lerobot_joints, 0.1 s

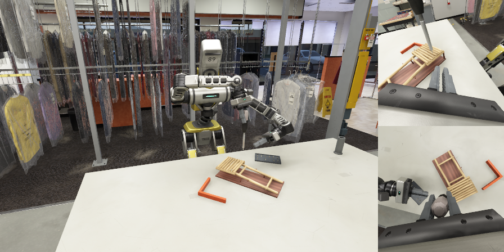R joints 116 8 -98 83 99 -74 50, 496 61 285, 35 17 -92, 42 -91 -1, 27. L joints 41 48 -41 85 -58 72 -101, 468 152 118, -1 -91 -41, -91 18 -37, 8. Torso joints 349. Base. Camera 1436 -471 630, -92 22 -34, 24 97 -2
{"right_j1.pos": 116.1, "right_j2.pos": 8.0, "right_j3.pos": -98.4, "right_j4.pos": 82.6, "right_j5.pos": 98.9, "right_j6.pos": -74.0, "right_j7.pos": 50.0, "right_grip.pos": 25, "left_j1.pos": 40.6, "left_j2.pos": 48.0, "left_j3.pos": -41.3, "left_j4.pos": 85.1, "left_j5.pos": -57.9, "left_j6.pos": 72.5, "left_j7.pos": -100.9, "left_grip.pos": 7, "t1.pos": 349.3, "forward.pos": 0.0, "left.pos": 0.0, "turn_left.pos": 0.0}

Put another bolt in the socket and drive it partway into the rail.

{"right_j1.pos": 115.3, "right_j2.pos": 13.4, "right_j3.pos": -99.6, "right_j4.pos": 82.8, "right_j5.pos": 98.9, "right_j6.pos": -73.2, "right_j7.pos": 44.7, "right_grip.pos": 0, "left_j1.pos": 45.0, "left_j2.pos": 50.3, "left_j3.pos": -44.3, "left_j4.pos": 88.3, "left_j5.pos": -64.5, "left_j6.pos": 73.7, "left_j7.pos": -108.0, "left_grip.pos": 8, "t1.pos": 349.0, "forward.pos": 0.0, "left.pos": 0.0, "turn_left.pos": 0.0}
